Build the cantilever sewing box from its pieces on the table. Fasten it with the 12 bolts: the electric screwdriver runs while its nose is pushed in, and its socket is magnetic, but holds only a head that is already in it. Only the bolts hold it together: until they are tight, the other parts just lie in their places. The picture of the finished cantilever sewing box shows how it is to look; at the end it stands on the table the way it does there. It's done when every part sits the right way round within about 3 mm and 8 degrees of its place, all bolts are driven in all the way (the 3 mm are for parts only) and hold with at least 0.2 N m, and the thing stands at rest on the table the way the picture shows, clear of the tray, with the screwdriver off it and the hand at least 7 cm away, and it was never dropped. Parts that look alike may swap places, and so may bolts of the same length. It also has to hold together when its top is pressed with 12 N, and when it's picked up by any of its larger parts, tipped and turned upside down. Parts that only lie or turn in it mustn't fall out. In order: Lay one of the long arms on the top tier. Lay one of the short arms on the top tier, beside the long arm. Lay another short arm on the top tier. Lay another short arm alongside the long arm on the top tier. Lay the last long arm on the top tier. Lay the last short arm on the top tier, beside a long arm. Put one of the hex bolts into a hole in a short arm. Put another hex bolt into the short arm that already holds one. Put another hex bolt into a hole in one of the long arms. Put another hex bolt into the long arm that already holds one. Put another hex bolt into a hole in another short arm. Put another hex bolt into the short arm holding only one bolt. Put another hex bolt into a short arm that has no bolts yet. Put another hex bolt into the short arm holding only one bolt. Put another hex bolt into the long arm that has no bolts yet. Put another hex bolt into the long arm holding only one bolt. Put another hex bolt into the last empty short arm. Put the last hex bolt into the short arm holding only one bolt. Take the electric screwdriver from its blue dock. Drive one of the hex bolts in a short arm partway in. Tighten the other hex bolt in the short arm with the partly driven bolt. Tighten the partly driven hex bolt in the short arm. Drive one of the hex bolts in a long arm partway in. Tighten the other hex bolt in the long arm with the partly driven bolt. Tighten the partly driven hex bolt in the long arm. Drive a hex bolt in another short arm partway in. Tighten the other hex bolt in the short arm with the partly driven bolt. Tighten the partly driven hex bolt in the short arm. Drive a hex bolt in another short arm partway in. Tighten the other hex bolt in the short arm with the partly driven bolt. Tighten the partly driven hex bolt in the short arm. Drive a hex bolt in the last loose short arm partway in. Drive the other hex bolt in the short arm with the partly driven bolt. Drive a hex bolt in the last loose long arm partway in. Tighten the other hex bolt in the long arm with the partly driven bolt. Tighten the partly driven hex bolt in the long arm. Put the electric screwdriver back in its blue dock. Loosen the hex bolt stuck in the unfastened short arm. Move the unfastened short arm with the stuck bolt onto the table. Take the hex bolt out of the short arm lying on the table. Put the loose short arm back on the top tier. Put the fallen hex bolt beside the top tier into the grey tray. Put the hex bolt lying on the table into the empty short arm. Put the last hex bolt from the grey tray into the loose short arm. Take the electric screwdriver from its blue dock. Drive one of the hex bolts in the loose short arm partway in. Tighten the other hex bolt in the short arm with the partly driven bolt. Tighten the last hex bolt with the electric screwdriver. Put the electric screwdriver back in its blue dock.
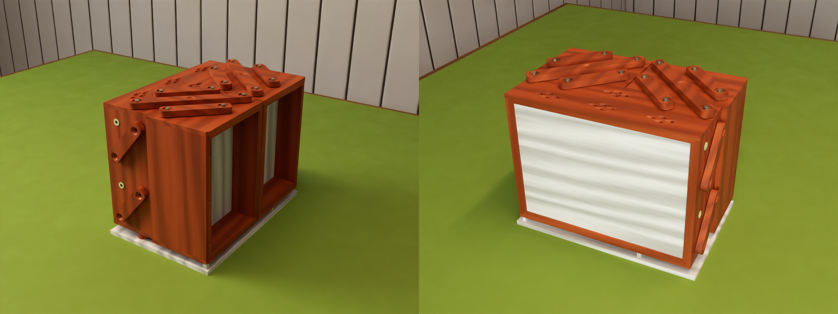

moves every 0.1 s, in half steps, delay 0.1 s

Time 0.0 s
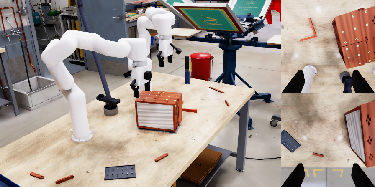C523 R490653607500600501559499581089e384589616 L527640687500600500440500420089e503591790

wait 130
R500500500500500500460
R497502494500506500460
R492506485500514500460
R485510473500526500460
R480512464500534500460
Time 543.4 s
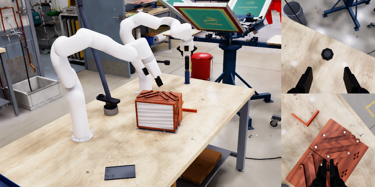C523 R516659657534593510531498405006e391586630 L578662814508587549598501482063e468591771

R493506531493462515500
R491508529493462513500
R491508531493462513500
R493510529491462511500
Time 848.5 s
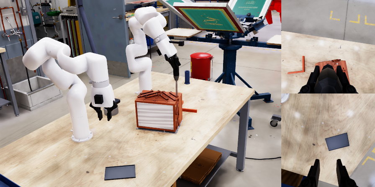C523 R447658557501600500598500478034e363594624 L539630649545586478455501411035e488587767

hold
hold
hold
hold
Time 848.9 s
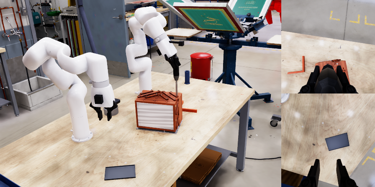C523 R447658557501600500598500478034e363594624 L539630649545586477455501411035e488587767

hold
hold
hold
hold
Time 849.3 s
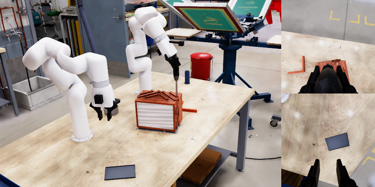C523 R447658557501600500598500478034e363594624 L539630649545586477455501411035e488587767

hold
hold
hold
hold
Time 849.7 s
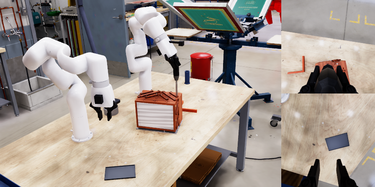C523 R447658557501600500598500478034e363594624 L539630649545586477455501411035e488587767

hold
L500498500
L500494500
L500494498500492500500
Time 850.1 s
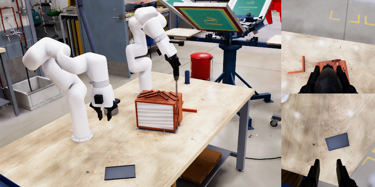C523 R447658557501600500598500478034e363594624 L539630649545586477454501411035e488587767

L502494498500480500500
L500494498500472500500
L500496500498468500500
L500498500500466500500
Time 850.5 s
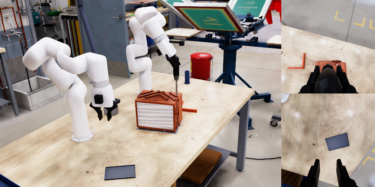C523 R447658557500600500598500478034e363594624 L539629649548587484468501405035e489586764

L500502500500466500500
L500500500500474498500
L500502500
hold
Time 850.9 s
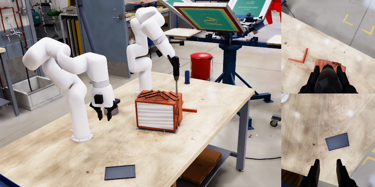C523 R447658557500600500598500478034e363594624 L539630649550586494488500401035e492587758

L500504500500500500500
hold
L500504500
hold
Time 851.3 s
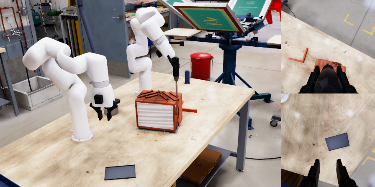C523 R447658557501600500598500478034e363594624 L539630649550586494488501401035e492587758

hold
L500504500
hold
L500502500
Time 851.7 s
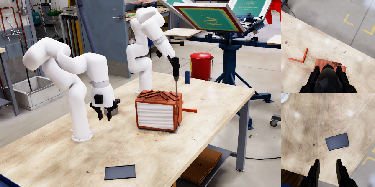C523 R447658557501600500598500478034e363594624 L539630649550586494488501401035e492587758

hold
hold
hold
hold
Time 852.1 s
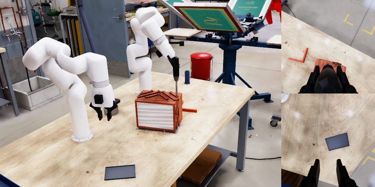C523 R447658557501600500598500478034e363594624 L539630649550586494488501401035e492587758

hold
hold
hold
hold
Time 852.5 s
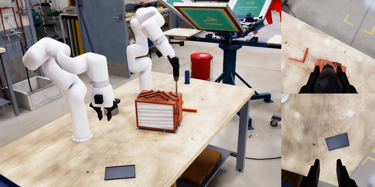C523 R447658557501600500598500478034e363594624 L539630649550586494488501401035e492587758

hold
hold
L500500500
hold
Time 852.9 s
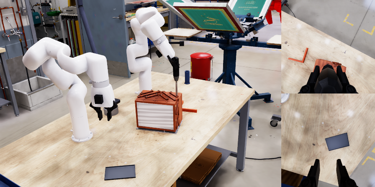C523 R447658557501600500598500478034e363594624 L539630649550586494488501401035e492587758

hold
hold
hold
hold
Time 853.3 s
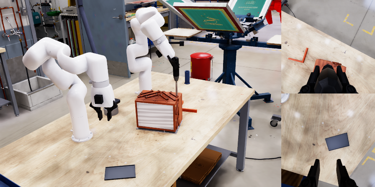C523 R447658557501600500598500478034e363594624 L539630649550586494488501401035e492587758

hold
hold
hold
hold
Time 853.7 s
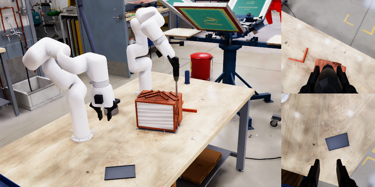C523 R447658557501600500598500478034e363594624 L539630649550586494488501401035e492587758

hold
L500508502
L500514504
L500516504
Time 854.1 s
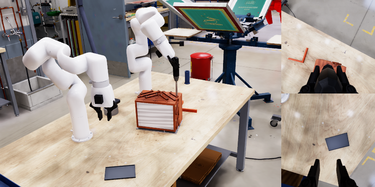C523 R447658557501600500598500478034e363594624 L539631649550586494488500401035e492587758

L502514504
hold
hold
hold
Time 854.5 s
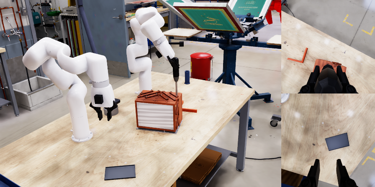C523 R447658557501600500598500478034e363594624 L539631649550586493488500401035e491587759

hold
hold
L502512502
hold
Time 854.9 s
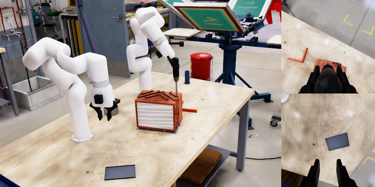C523 R447658557501600500598500478034e363594624 L539631649550586493488500401035e491587759

hold
L502512502
L502510502
L502504500
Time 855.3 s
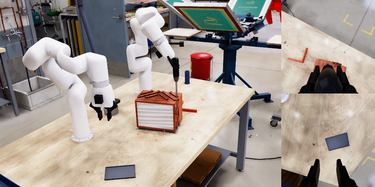C523 R447658557501600500598500478034e363594624 L539631649550586493488500401035e491587759

L502498500
L502498498
hold
L502500500
